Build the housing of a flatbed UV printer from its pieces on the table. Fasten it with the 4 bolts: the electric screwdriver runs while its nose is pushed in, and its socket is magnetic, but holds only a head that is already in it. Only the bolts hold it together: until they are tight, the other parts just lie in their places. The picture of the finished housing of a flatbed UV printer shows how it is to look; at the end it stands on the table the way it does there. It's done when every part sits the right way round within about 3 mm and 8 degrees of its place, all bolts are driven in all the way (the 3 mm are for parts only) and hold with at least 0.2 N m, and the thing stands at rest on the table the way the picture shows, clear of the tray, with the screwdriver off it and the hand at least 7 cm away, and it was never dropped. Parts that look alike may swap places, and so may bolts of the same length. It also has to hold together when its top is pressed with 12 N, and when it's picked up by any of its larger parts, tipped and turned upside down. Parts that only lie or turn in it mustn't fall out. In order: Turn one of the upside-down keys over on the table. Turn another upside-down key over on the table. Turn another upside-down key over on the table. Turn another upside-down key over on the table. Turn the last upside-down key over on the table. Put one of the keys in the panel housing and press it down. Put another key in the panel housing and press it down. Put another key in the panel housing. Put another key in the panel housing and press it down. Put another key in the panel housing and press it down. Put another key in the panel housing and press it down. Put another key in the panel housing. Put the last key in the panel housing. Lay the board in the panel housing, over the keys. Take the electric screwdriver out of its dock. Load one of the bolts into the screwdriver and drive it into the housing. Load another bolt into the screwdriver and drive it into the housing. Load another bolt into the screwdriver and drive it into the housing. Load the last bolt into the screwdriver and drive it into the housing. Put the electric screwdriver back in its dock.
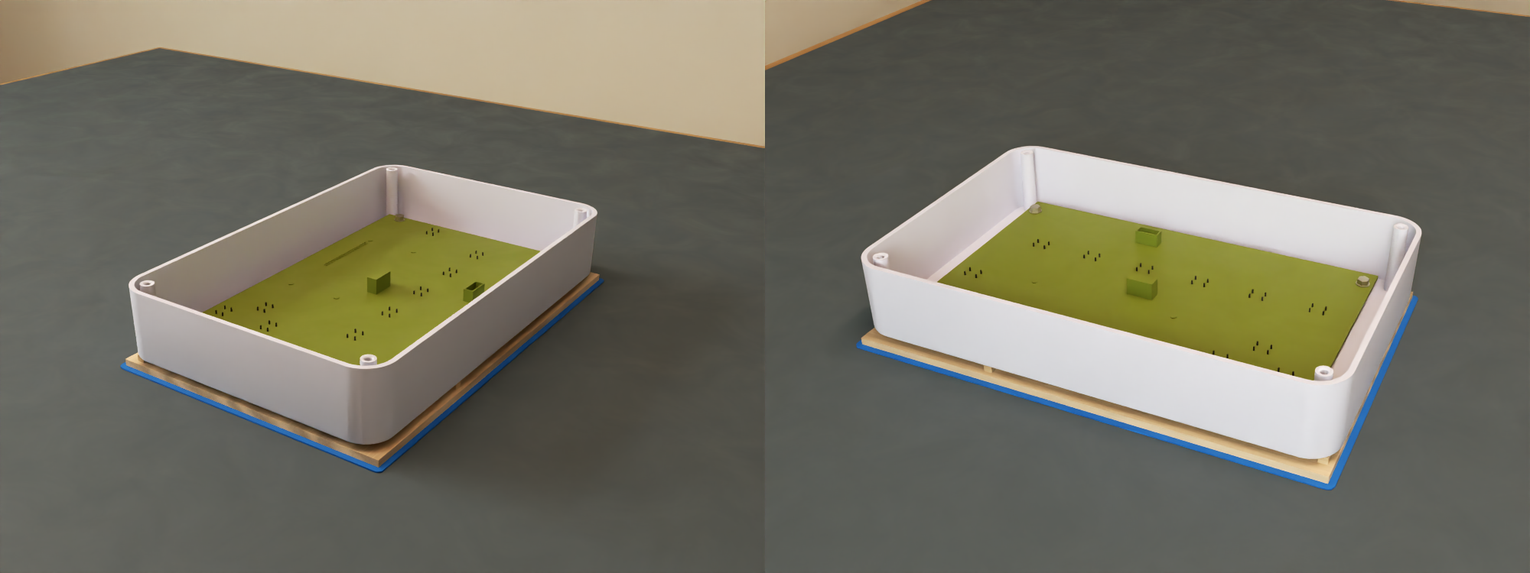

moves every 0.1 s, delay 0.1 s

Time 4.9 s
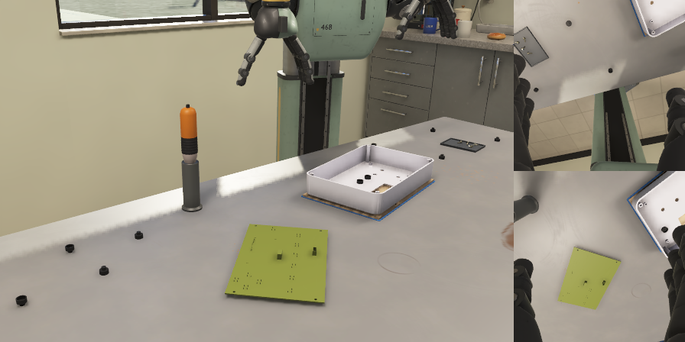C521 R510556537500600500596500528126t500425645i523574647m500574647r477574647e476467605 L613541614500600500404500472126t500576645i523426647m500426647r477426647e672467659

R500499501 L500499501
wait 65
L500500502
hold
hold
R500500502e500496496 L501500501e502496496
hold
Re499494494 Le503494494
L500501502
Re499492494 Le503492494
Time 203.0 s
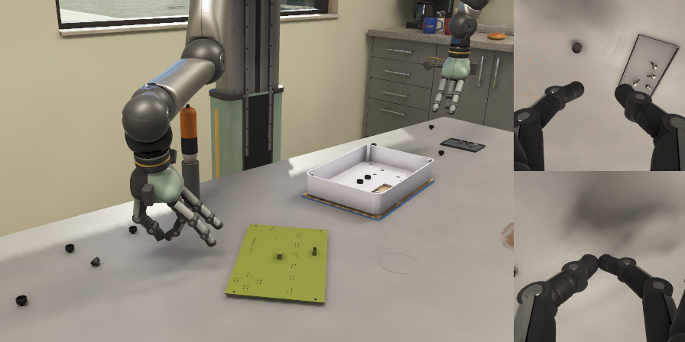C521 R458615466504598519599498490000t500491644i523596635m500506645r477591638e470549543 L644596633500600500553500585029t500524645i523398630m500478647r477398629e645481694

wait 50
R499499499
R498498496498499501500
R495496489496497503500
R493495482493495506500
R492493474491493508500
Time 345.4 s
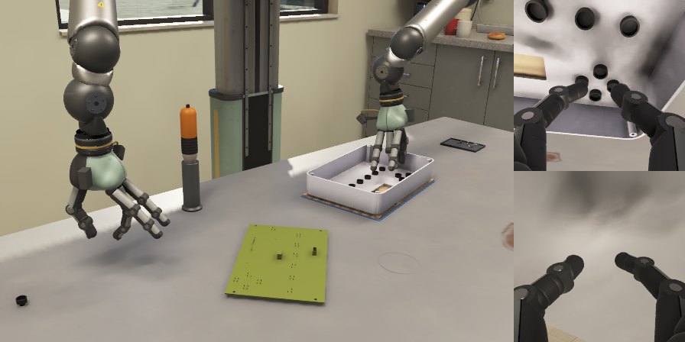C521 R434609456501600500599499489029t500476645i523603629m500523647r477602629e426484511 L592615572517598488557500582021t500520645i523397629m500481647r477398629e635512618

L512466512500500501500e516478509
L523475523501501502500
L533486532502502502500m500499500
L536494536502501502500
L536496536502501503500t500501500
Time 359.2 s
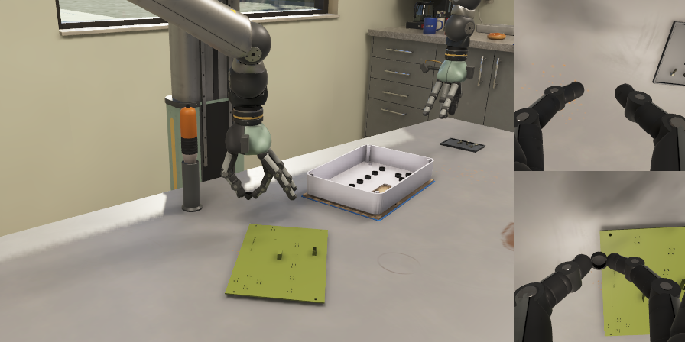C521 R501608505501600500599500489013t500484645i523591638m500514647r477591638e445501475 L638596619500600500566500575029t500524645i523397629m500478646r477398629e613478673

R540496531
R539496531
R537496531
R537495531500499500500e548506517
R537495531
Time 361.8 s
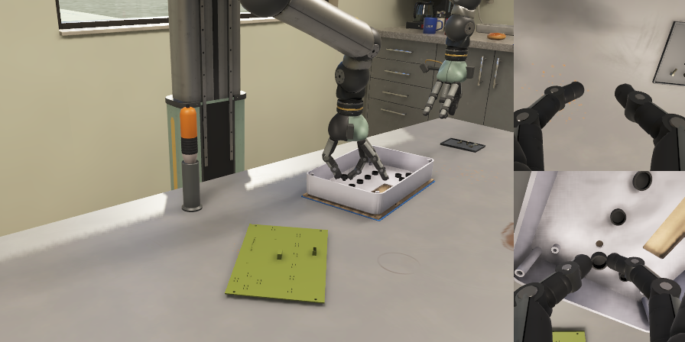C521 R553617545499600500600501492013t500484645i523591638m500514647r477591638e502511504 L638596619500600500566500575029t500524645i523397629m500478646r477398629e613478674

R499508500
hold
hold
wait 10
R499500500
R499503500
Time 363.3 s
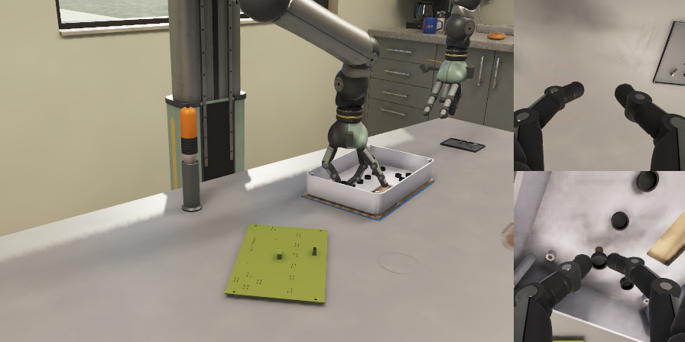C521 R553619544500600500600500492013t500484645i523591638m500514647r477591638e502512505 L638596619500600500566500575029t500524645i523397629m500478646r477398629e613478674

R499507500
R499507500
R499505501t500503499m500495499
Rt500501500m500498500
R498500500t500499500m500501500
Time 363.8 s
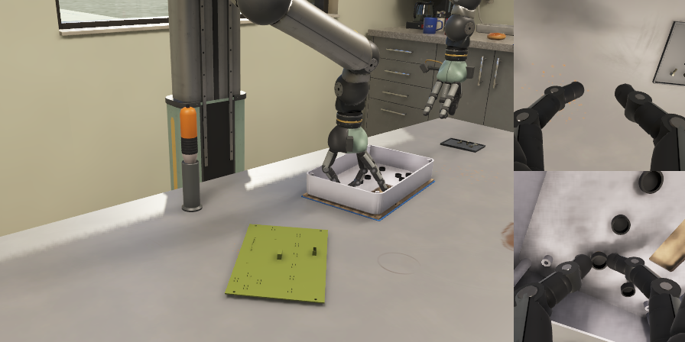C521 R553622545499600500600501492013t500484645i523591638m500514647r477591638e502514506 L638596619500600500566500575029t500524645i523397629m500478646r477398629e613478674

hold
Rt500499500
Rt500499500m500501500
Rt500497500m500503500
R499500500
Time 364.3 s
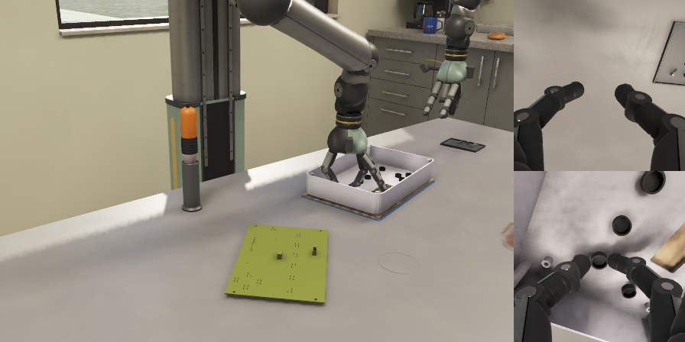C521 R553623545500600500600500492016t500482645i523591638m500516647r477591638e502514506 L638596619500600500566500575029t500524645i523397629m500478646r477398629e613478674

Ri500504497r500504497
Ri500508494r500507494
Ri500509493r500509493
R499497500i500507494r500507494
R499495500i500505496r500505496
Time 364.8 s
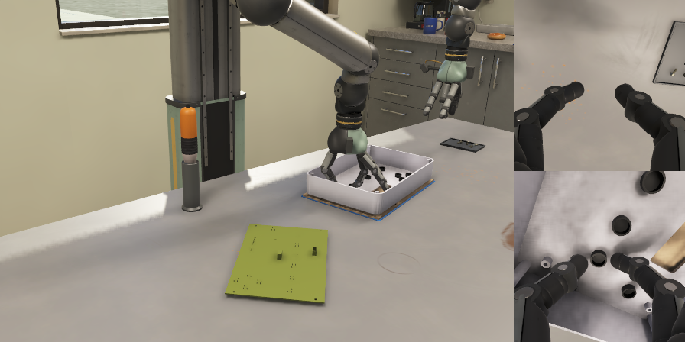C521 R553623544500600500600500492021t500480645i523597634m500518647r477597633e502514506 L638596619500600500566500575029t500524645i523397629m500478646r477398629e613478674

R499492500
R498490500
R499489500
R499490500
R498494501
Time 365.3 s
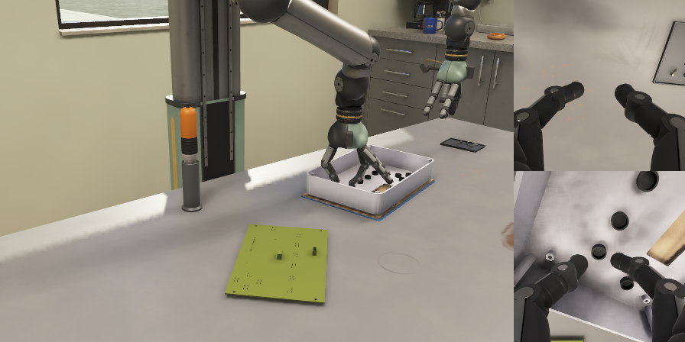C521 R553619544500600500600500492021t500480645i523602629m500519647r477602629e502512505 L638596619500600500566500575029t500524645i523397629m500478646r477398629e613478674

hold
R499499500
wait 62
Rt500501500m500499500
R499494500t500500499m500500499
R498485500t500501500m500499500e503490496
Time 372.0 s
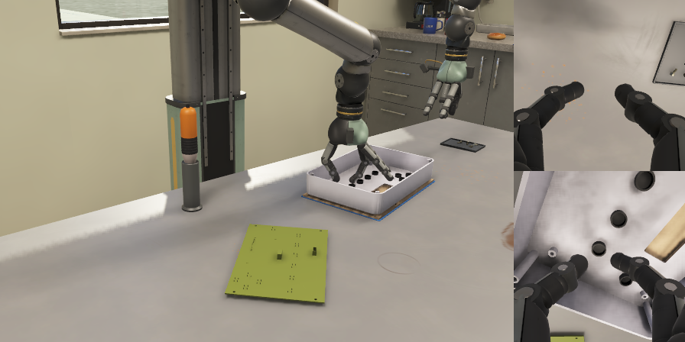C521 R553617545499600500600501492021t500480645i523602630m500518647r477602629e502511504 L638596619500600500566500575029t500524645i523397629m500478646r477398629e613478674

R498476500t500499500m500502500
R498471500t500499500m500501500
R499473500t500498500m500502500
R499479500e505486496
R499487500
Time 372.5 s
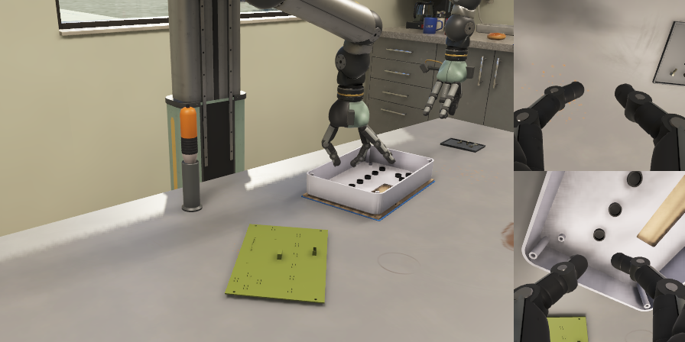C521 R553605544500600500600500492023t500479645i523602630m500519647r477602629e503504500 L638596619500600500566500575029t500524645i523397629m500478646r477398629e613478674

hold
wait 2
R499499500
hold
B500504500
B500514500
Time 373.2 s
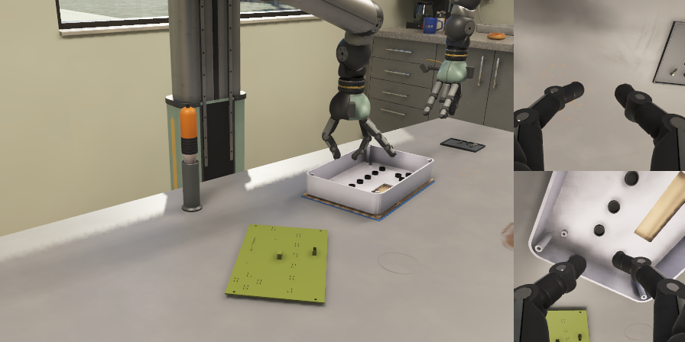C521 R553602544500600500600500492024t500478645i523602630m500520647r477602629e503503500 L638596619500600500566500575029t500524645i523397629m500478646r477398629e613478674

B500526500
B499537500
B499545500
B499550500
B500550500
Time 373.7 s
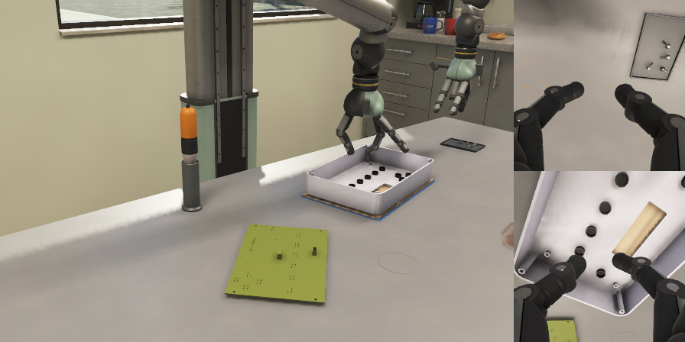C521 R565602554500600500600500492024t500478645i523602630m500520647r477602629e515503510 L649596629500600500566500575029t500524645i523397629m500478646r477398629e625478683

B500548500
B499540501
B499531500
B500520500
B500508500
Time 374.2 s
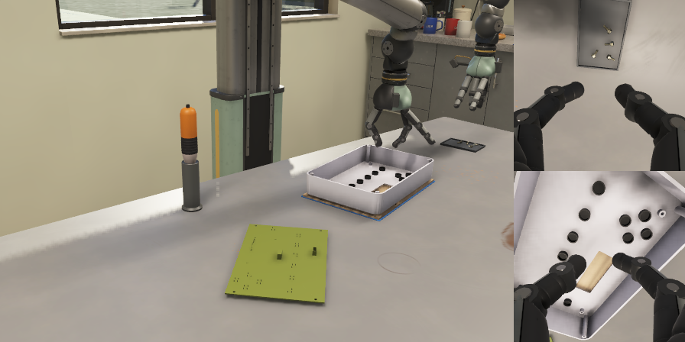C521 R585602570499600500600501492024t500478645i523602630m500520647r477602629e535503525 L669596645500600499566501575029t500524645i523397629m500478646r477398629e645478700

hold
hold
hold
hold
hold
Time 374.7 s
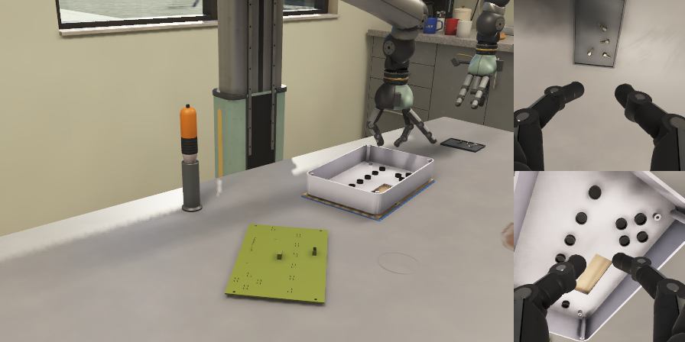C521 R584602570500600500600500492024t500478645i523602630m500520647r477602629e535503526 L669595645500600500566500575029t500524645i523397629m500478646r477398629e645478700

hold
hold
hold
hold
hold
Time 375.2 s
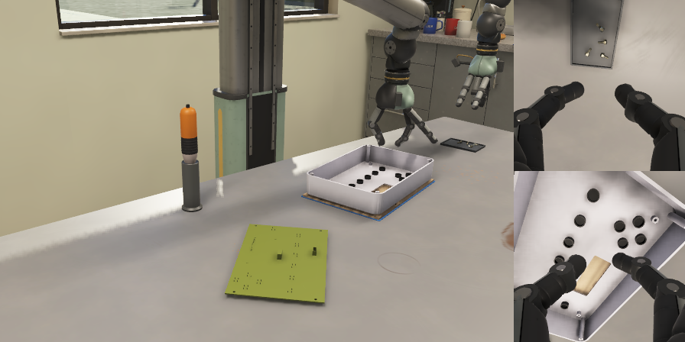C521 R585602571500600500600500492024t500478645i523602630m500520647r477602629e535503526 L669596646500600500566500575029t500524645i523397629m500478646r477398629e645478700

hold
Rt500498501m500503501
Rt500485505m500515504
Rt500465505m500535504
Rt500456501m500544500
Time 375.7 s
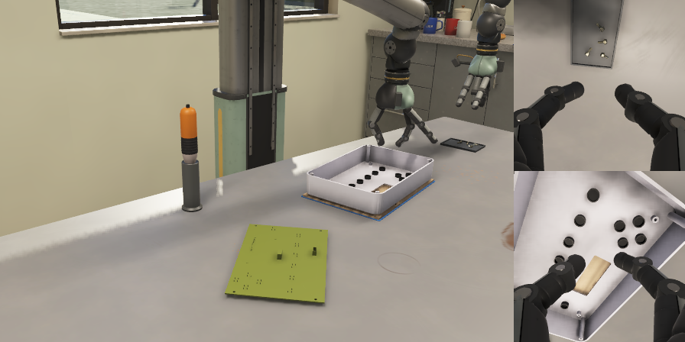C521 R585602571499600500600501492032t500475647i523602630m500524648r477602629e535503526 L670596646500600500566500575029t500524645i523397629m500478646r477398629e645478700

Rt500461496m500539495
Rm500523495
Rt500484495
hold
Rt500495498
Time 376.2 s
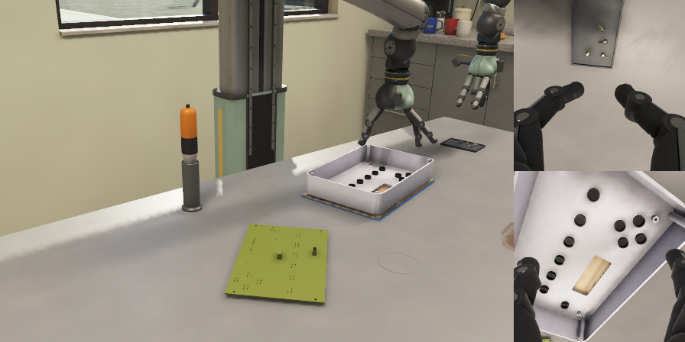C521 R585602571500600500600500492126t500427646i523602630m500573647r477602629e535503526 L669596646500600500566500575029t500524645i523397629m500478646r477398629e645478700

Rt500498499
hold
hold
R496499497500499500500t500501500m500499500
R491500490500496500500t500505502m500494502r500499501
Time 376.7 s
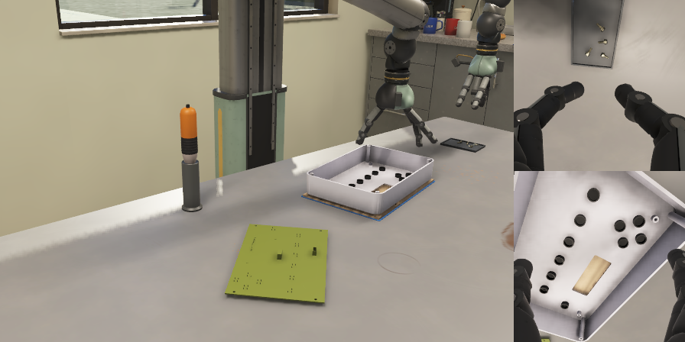C521 R585602570499600500600501493126t500425645i523602630m500573647r477602629e535503525 L669596646500600500566500575029t500524645i523397629m500478646r477398629e645478700

R485501481501492500500t500511504i500497502m500483505r500496503
R478501472501488499500t500522506i500495504m500467506r500494505
R474501465501485499500t500521505i500494505m500468504r500494505
R472502462502484500500t500526503i500494505m500461499r500494505
R472503462502484500500t500515500i500494505m500480497r500494505e469488476
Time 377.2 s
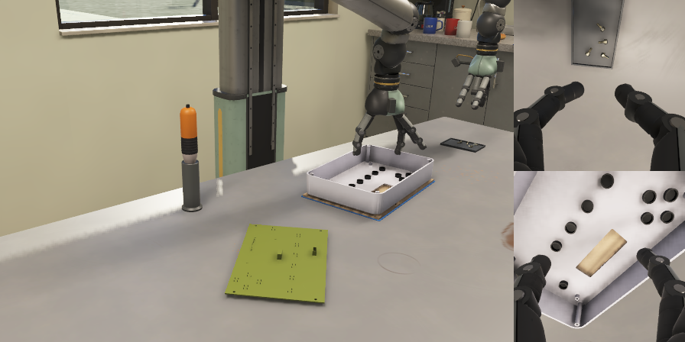C521 R573603555500600502599500516070t500447651i523596635m500535653r477596635e521499513 L669596646500600500566500575029t500524645i523397629m500478646r477398629e645478700

R471503461502483499500t500518497i500493505m500480494r500493505
R471502461501483499500t500488494i500502498m500529495r500502499
R470503461501484499500t500487494i500510492m500532497r500511491
R471502460502484499500t500491496i500509493m500525498e467487484
R470502460502483499500i500507494r500507494
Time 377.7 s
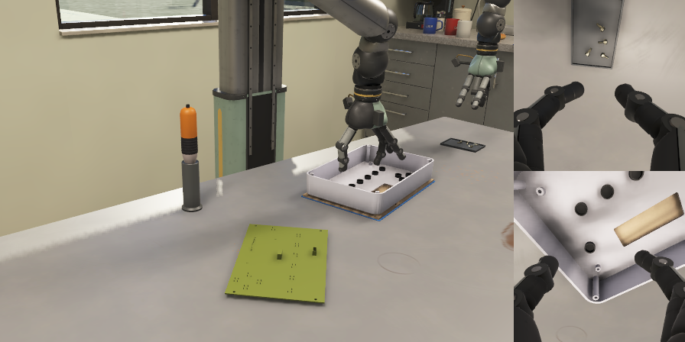C521 R560605535501600504590498543081t500448647i523598633m500547648r477598633e506494504 L669596646500600500566500575029t500524645i523397629m500478646r477398629e645478700

R471501461501483499500t500504499m500498499
R471502462501484499500t500505499m500496499r500501499
R472502461501484499500t500506499m500496500e474488493
R471502461501483498500t500503500m500495499
R470502460501483498500t500504497m500494496
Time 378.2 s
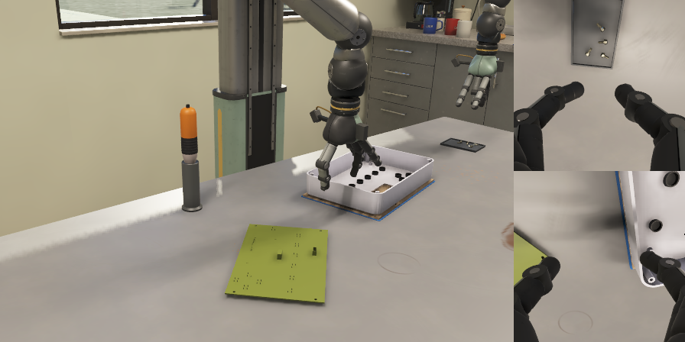C521 R544606514501600507572494569076t500453645i523600632m500546647r477602629e488488498 L669596646500600500566500575029t500524645i523397629m500478646r477398629e645478700

R470503461501484498500t500507492m500495495e475497498
R470503460501484499500t500509489m500494492
R470502460501483499500t500508489m500496493
R471501460501483498500t500505492m500494491
R471502461501483498500t500506493m500493492
